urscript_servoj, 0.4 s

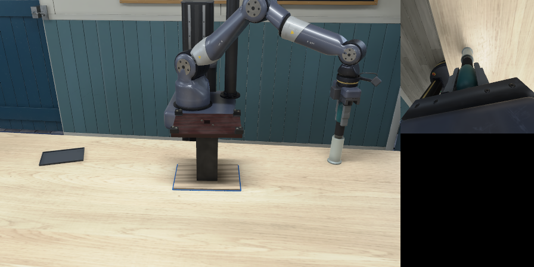R joints -62 55 50 1 75 -38, 334 535 159, 0 1 -100, 98 17 0, 34. Torso joints 466. Base. Camera 1507 201 649, -90 -10 -43, -11 99 -1
servoj([-1.0908, 0.9527, 0.8732, 0.0179, 1.3124, -0.6559])
rq_move(176)
set_torso([0.466])
set_base([0.000, 0.000, 0.0000])

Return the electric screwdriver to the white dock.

servoj([-1.0903, 0.9544, 0.8723, 0.0177, 1.3125, -0.6563])
rq_move(125)
